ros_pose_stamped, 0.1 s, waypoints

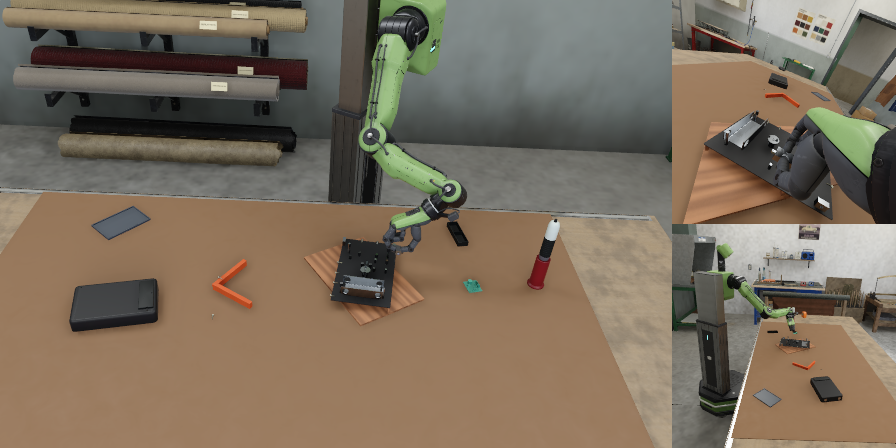R 319 -602 855, -4 -31 -95, -87 -45 18, 2, tips 18 35 106, 18 58 108, 6 45 62, -11 43 56. Base. Camera 797 -1872 1953, -37 71 -60, 87 50 4
pose: {position: {x: 0.3194, y: -0.6020, z: 0.8547}, orientation: {x: 0.850, y: -0.502, z: 0.065, w: 0.147}}
gripper: {position: 0.0018}
thumb: {thumb_x: 0.0182, thumb_y: 0.0348, thumb_z: 0.1063}
index: {index_x: 0.0183, index_y: 0.0580, index_z: 0.1080}
middle: {middle_x: 0.0065, middle_y: 0.0451, middle_z: 0.0624}
ring: {ring_x: -0.0107, ring_y: 0.0429, ring_z: 0.0557}
base: {forward: 0.0000, left: 0.0000, turn_left: 0.000}

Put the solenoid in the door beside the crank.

pose: {position: {x: 0.3228, y: -0.5989, z: 0.8559}, orientation: {x: 0.851, y: -0.501, z: 0.064, w: 0.146}}
gripper: {position: 0.0000}
thumb: {thumb_x: 0.0183, thumb_y: 0.0418, thumb_z: 0.1032}
index: {index_x: 0.0203, index_y: 0.0491, index_z: 0.1031}
middle: {middle_x: 0.0065, middle_y: 0.0443, middle_z: 0.0633}
ring: {ring_x: -0.0097, ring_y: 0.0417, ring_z: 0.0567}
base: {forward: 0.0000, left: 0.0000, turn_left: -0.105}
